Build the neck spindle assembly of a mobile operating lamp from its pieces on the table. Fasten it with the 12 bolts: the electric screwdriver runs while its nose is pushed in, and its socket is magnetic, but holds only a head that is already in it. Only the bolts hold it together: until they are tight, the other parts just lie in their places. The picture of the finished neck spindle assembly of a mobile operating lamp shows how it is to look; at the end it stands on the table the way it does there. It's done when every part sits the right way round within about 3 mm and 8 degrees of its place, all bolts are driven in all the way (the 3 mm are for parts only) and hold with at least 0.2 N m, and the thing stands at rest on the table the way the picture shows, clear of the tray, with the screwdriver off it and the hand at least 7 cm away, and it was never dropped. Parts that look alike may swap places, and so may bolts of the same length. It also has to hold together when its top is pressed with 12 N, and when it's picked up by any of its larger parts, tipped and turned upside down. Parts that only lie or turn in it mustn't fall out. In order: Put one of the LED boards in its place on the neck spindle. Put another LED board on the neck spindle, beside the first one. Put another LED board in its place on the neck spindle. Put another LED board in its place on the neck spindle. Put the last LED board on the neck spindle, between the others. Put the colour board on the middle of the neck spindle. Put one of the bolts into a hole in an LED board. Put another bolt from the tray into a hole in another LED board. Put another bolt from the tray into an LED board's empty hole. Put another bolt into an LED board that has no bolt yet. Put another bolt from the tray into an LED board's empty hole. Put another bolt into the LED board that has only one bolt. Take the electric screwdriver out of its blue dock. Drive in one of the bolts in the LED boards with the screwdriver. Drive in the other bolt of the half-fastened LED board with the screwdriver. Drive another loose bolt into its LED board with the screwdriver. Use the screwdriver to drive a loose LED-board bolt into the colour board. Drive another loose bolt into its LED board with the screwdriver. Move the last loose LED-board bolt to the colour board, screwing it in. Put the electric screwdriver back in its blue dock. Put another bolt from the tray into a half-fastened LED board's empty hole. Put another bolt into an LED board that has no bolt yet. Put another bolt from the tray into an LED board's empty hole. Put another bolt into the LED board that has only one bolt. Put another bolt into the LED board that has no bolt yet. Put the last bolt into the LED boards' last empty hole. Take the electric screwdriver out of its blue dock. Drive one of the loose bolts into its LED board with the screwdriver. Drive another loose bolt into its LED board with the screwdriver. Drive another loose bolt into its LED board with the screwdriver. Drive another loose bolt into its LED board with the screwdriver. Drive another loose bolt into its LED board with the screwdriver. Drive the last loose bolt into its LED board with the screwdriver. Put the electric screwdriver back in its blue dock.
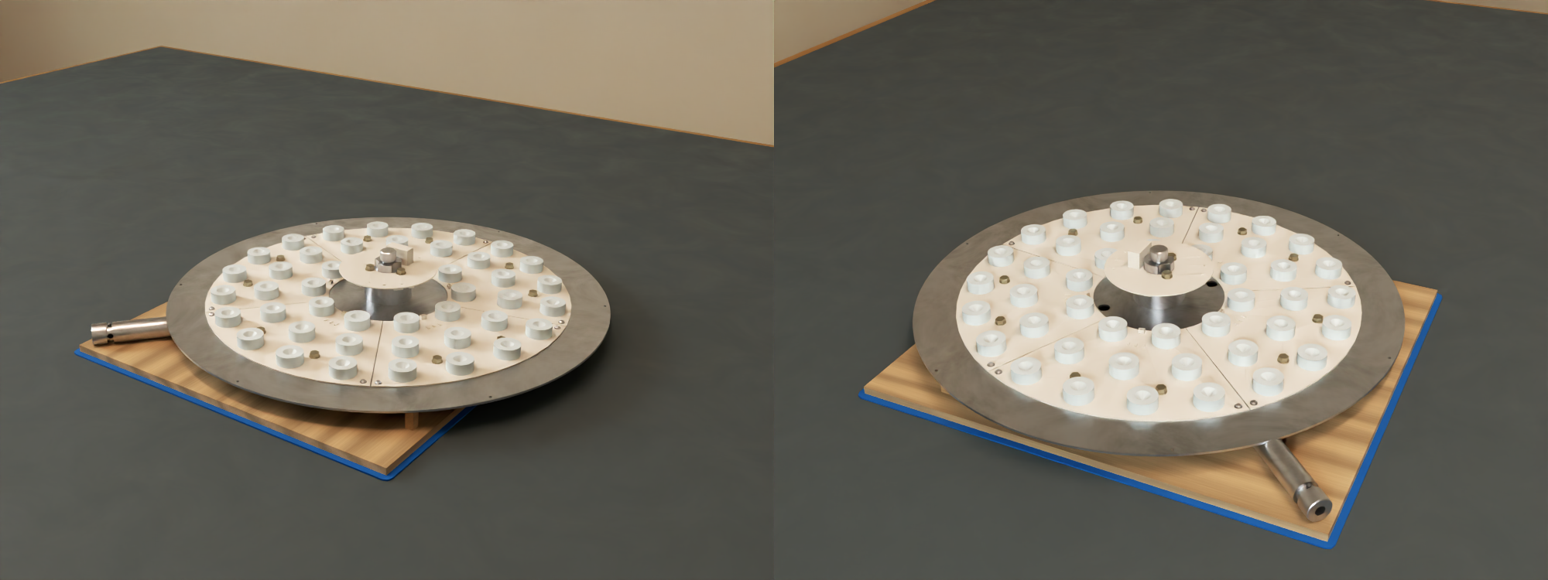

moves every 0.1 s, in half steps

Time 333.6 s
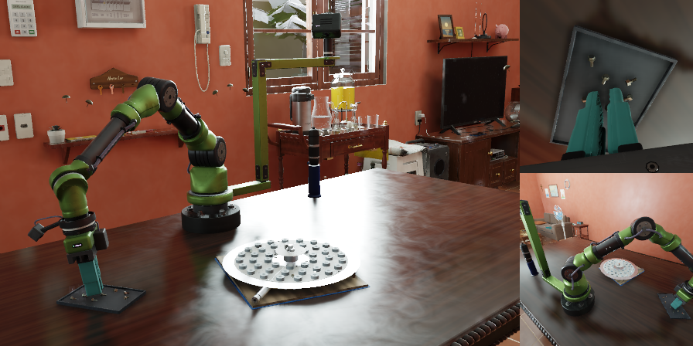C513 R412617502512599501486500599010e439521559

R501508498
R501508498
R500506500
R499504502
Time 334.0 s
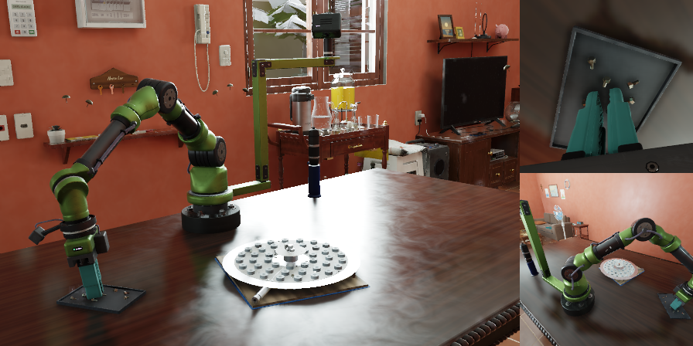C513 R412618502512599501486501599010e439522559

R500504500
R502504501
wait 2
R502502501500500500490
hold
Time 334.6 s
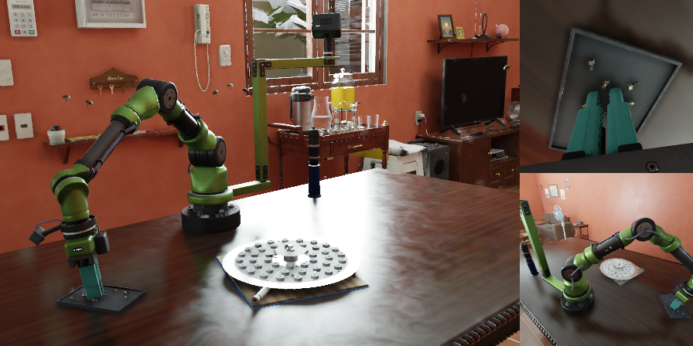C513 R412619502512599501486501599010e439522559

hold
hold
R501502498
hold
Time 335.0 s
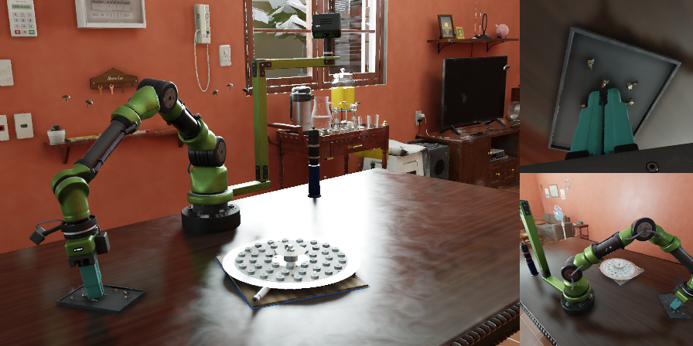C513 R412619502512599501486501599006e439522559

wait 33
R500496500
R500482500
R510466500499500504500
R530456503498498516500
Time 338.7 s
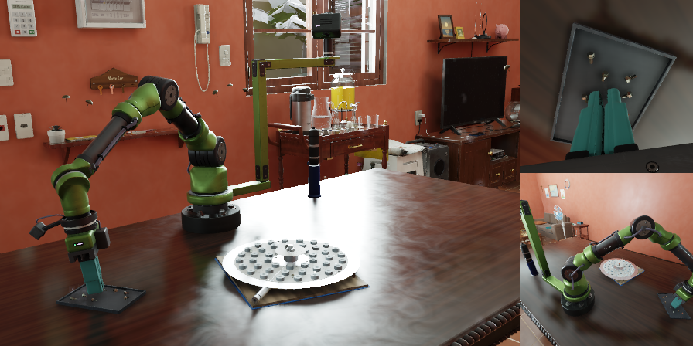C513 R413615502511599501486501599006e441519560

R552456505496498525500
R568460505497498530500
R578470505496498535500
R578478505494498536500
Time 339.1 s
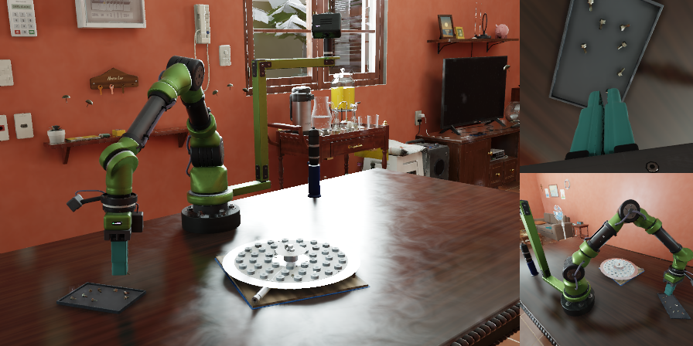C513 R427606503489599497484501599006e458509566

R578482505494498533500
R580484505494498533500
R580486505494500536500
R578488508496500535500
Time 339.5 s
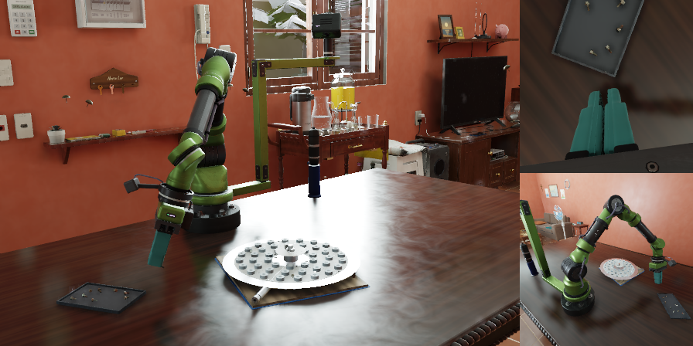C513 R445603504464593492482501598006e478506572

R578490511496498535500e594520523
R579492513496498535500
R579492516494498536500
R577492515494498536500
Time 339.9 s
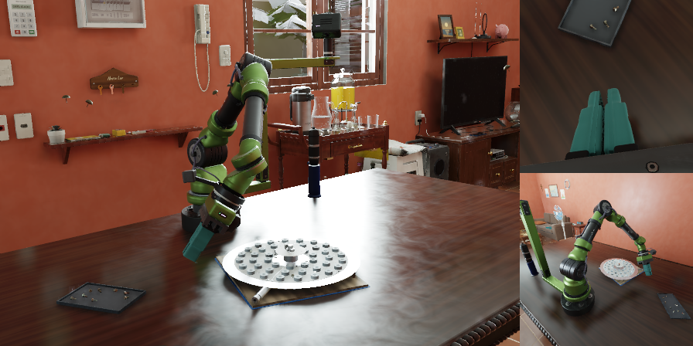C513 R462601507441580488481500598006e497511578

R577496512497500536500
R577500512497500536500
R577504515496498535500
R576506517496498535500
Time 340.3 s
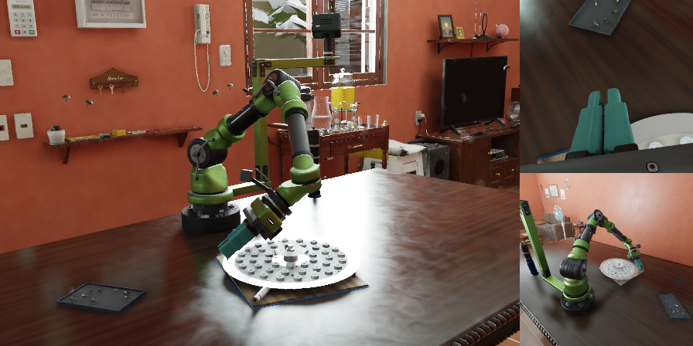C513 R479600510422560485480498598006e514523583

R572512518495500532500
R565522518496500528500
R549528516500500520500
R528528509500500513500
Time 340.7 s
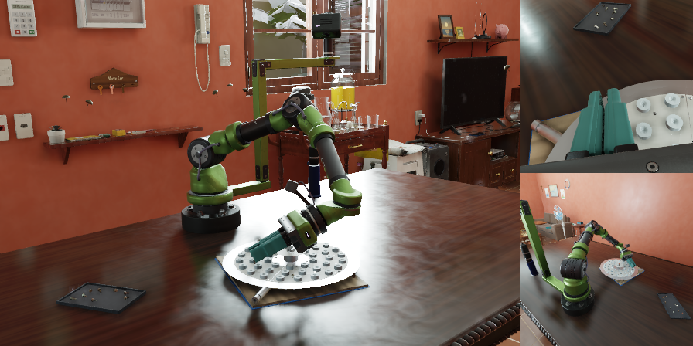C513 R492604514411543484481497598006e524538585

R513520506
hold
R500502500500500500500
hold
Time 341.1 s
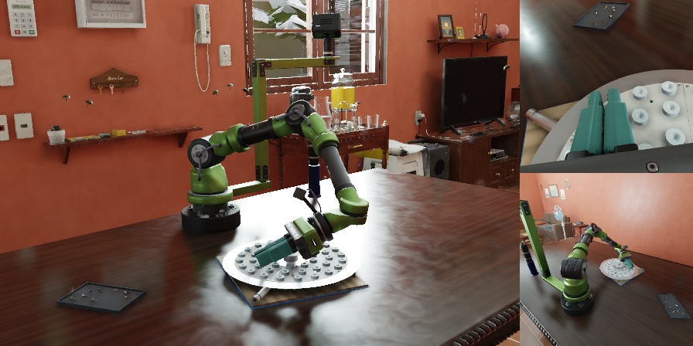C513 R494607515410540484481496598006e526541585

hold
R500500500
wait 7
R500502500
R500504503
R502508504
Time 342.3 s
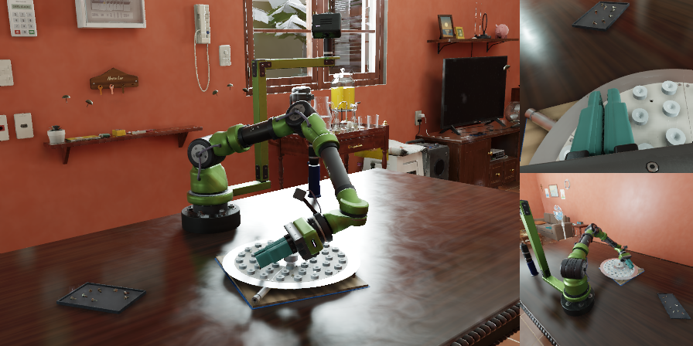C513 R494607515410540484481496598006e526541585

R501508506
R499508504
R500508503
R500506500
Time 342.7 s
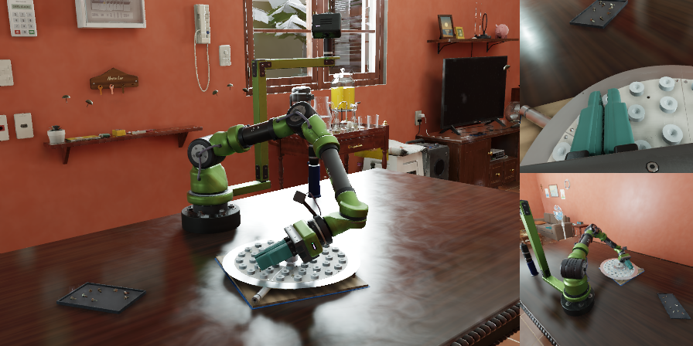C513 R494609516410540484481496598006e526542586

R500504500
R499504502
hold
R500506503
hold
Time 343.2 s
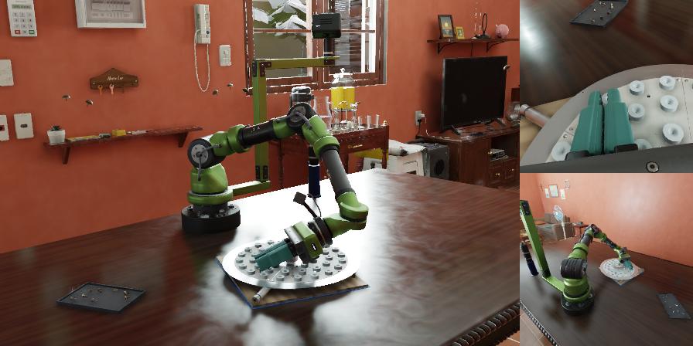C513 R494609516409539484481496598006e526542586

hold
hold
hold
hold
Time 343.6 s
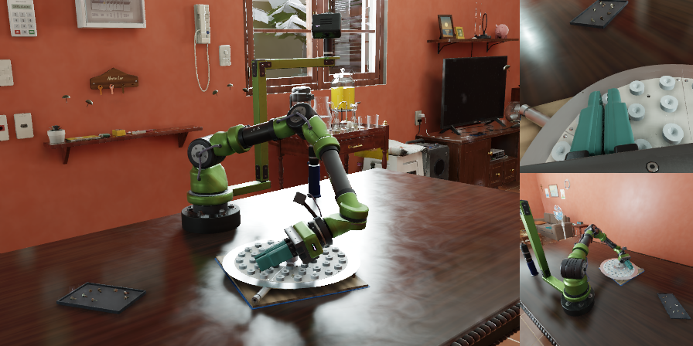C513 R494609516409539484481496598006e526543586

hold
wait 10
R498506503
R498504503
R496504502
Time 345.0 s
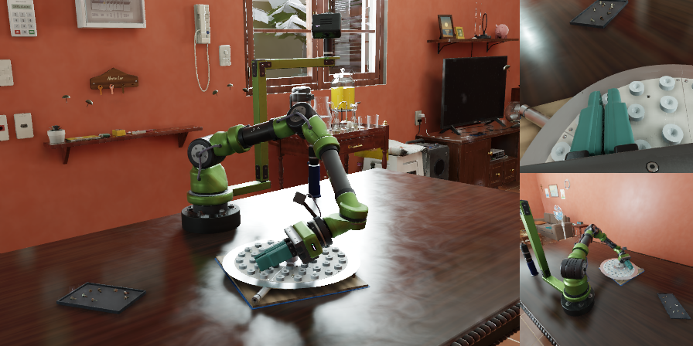C513 R494609516410539484481496598006e526542586

R494504501
R494504501
R494504501
hold
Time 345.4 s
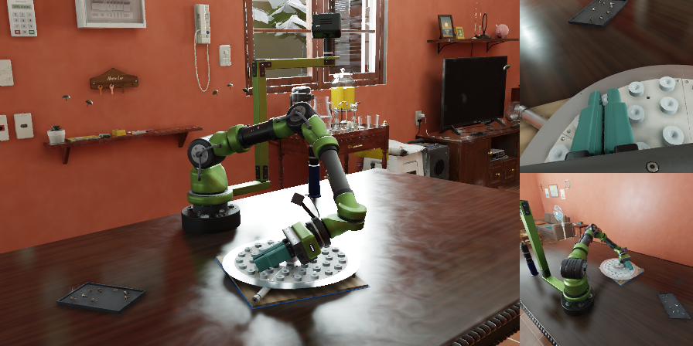C513 R493610516410540484481496598006e526542585

R499500502
R500500503
R502502501
hold
R500504500
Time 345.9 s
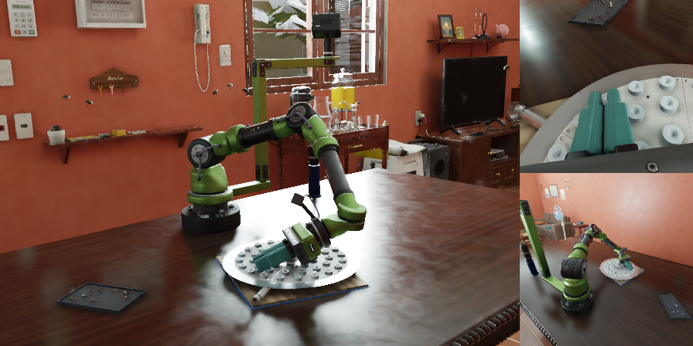C513 R494610516410540484481496598006e526542585

hold
R500502503
hold
R498504503
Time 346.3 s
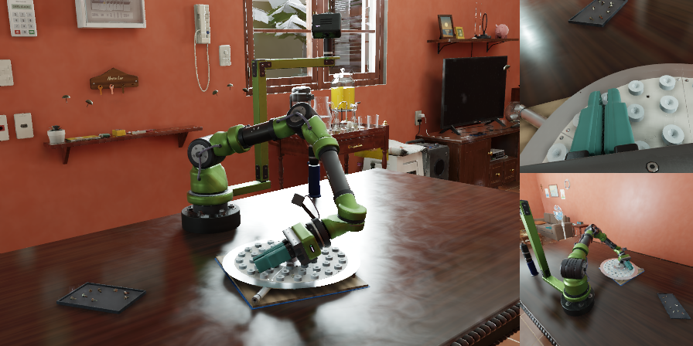C513 R494610516410540484481496598006e526542586

R499502502
R502502501
hold
R502502504
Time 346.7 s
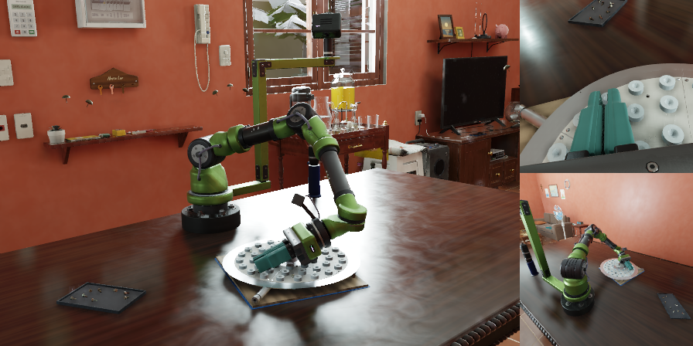C513 R494610516410540484481496598006e526543585

R500502503
R498504503
R497504500
R500502497
R501502498
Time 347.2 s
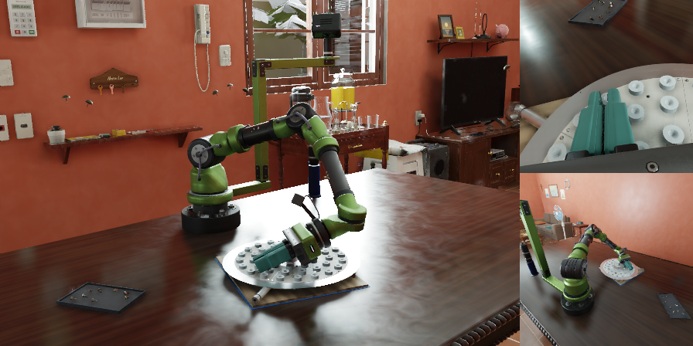C513 R494610516410540484481496598006e526543585

R504502501
R503502502
R502502501
hold
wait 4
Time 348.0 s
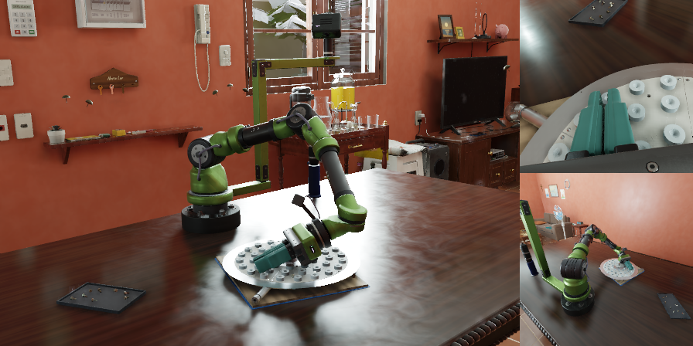C513 R494611516410539484481496598006e526543585

hold
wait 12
R499502502500500500514
R499502502500500500506
hold
